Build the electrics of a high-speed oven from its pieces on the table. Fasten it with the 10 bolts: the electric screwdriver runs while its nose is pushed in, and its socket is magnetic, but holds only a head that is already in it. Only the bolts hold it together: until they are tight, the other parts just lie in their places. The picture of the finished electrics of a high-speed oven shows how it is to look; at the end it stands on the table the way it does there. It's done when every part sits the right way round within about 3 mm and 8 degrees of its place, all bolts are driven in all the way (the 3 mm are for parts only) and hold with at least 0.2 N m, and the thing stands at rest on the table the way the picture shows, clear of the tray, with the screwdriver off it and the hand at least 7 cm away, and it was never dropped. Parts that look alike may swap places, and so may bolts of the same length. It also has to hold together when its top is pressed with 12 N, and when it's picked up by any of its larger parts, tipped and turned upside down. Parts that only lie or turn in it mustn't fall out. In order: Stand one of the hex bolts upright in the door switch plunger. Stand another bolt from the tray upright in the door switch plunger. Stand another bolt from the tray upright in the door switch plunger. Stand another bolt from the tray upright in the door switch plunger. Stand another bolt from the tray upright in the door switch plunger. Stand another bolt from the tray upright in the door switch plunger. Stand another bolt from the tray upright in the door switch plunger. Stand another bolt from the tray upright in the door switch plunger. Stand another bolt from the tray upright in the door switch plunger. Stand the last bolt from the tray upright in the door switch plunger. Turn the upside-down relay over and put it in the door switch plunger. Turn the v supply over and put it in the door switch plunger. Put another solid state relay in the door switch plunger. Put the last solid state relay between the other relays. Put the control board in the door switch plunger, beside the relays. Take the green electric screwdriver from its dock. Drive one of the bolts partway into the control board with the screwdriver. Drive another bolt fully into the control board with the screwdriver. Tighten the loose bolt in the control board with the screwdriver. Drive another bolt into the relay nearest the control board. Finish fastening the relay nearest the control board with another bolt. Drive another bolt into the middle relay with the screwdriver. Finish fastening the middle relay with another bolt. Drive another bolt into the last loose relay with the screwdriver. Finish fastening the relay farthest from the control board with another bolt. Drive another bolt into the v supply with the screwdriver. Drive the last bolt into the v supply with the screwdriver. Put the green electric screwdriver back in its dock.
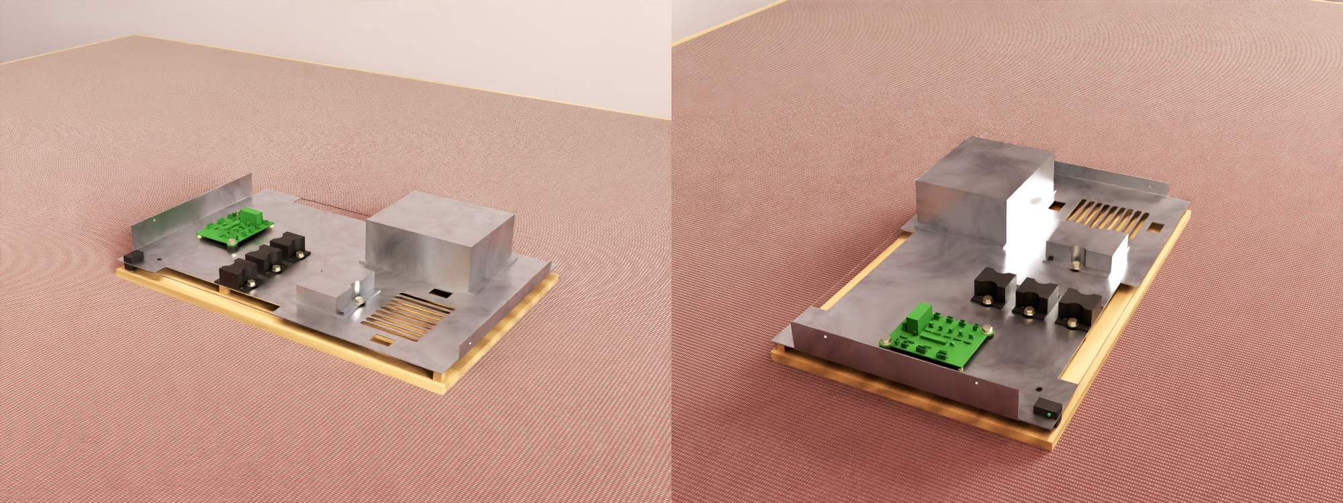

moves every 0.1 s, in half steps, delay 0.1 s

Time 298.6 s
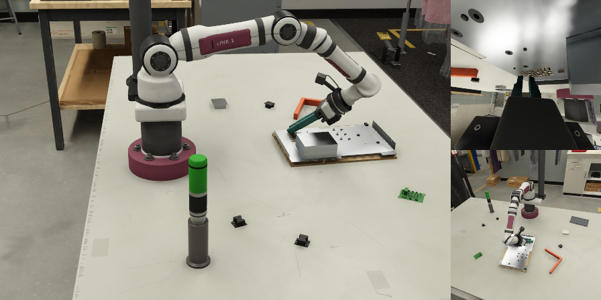C528 R547679619429565527464499407012

hold
hold
hold
hold
hold
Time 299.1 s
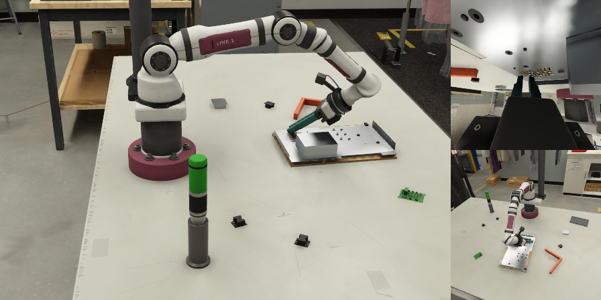C528 R547679619429565527464499407012

hold
hold
R500498500
R501494497
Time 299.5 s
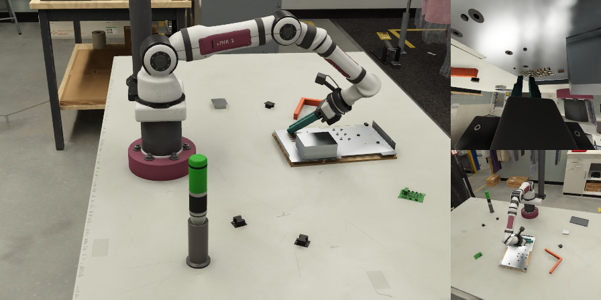C528 R547679619429565527464499407012

R500486500499500498500
R498478501500498496500
R497474504500492491500
R496474506501488484500
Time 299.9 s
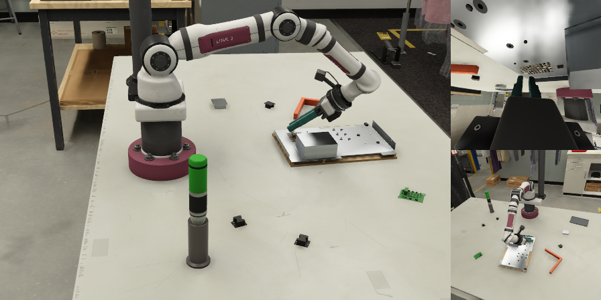C528 R547676619430567526465499406012

R495480512501484479500
R495488516501480475500
R495492521500478473500
R496494522502480472500
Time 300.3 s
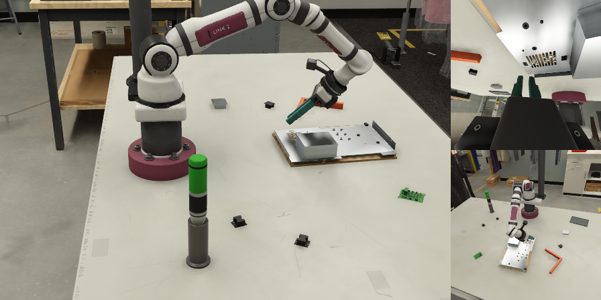C528 R546672622440578518478505403012

R495494525503480474500
R495494525503480474500
R495496525504480471500
R495496525504480471533
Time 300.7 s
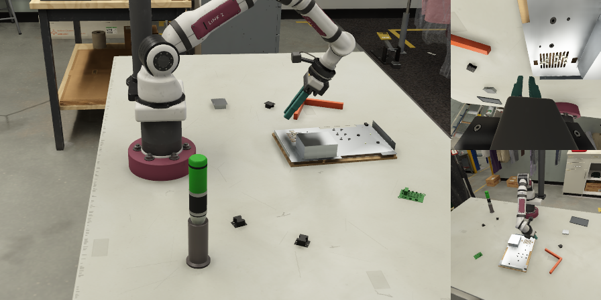C528 R544671627455588511494510401012

R495494525504482473500
R495496525506482472500
R493496526505482470500
R494496528505482470500
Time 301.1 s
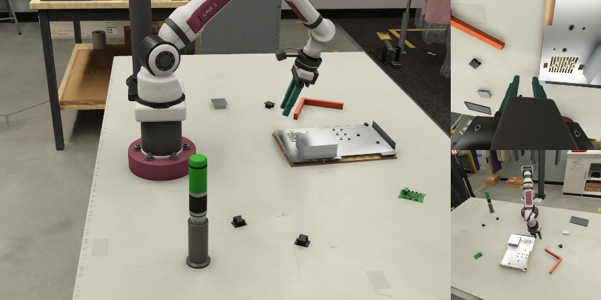C528 R543670632473596509511513401042

R495498530508482471500
R495498530509484473500
R492498529508484471500
R492496529508484471500
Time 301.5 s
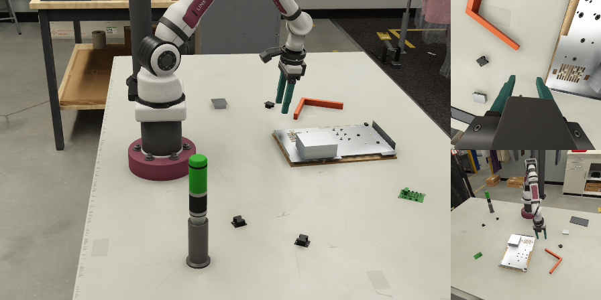C528 R542670639493599512526514405045

R490498530511484472500
R491500531511484472500
R491502531510484470500
R491502531510484470500
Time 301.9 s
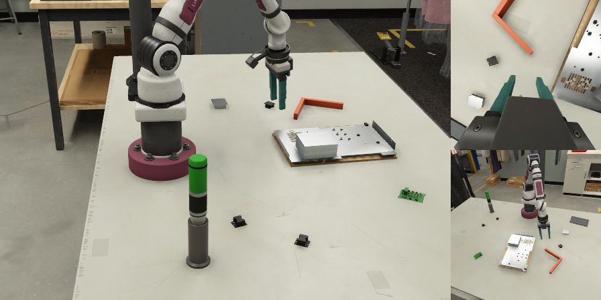C528 R540670646516597521542512410045

R491502531511484472500
R492502533512484474500
R492502533510484475500
R488502533512484474500
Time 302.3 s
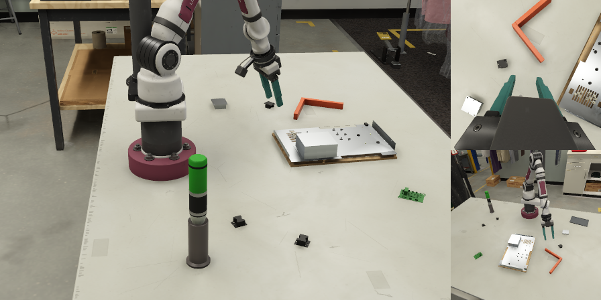C528 R538671652530591529554509416045

R488504533512482476500
R488506530513484478500
R488508530513484478500
R487510531512484479500
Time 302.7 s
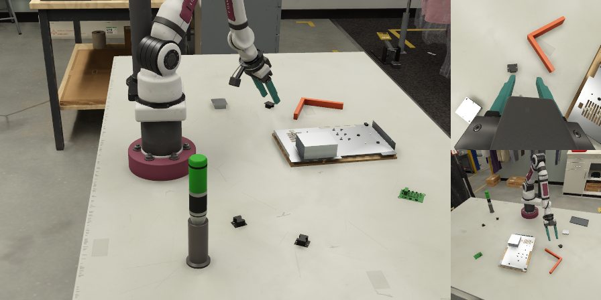C528 R536672659542581541565506424045

R488512530510484479500
R492514529509486482500
R496518527506490490500
R500520522503494496500
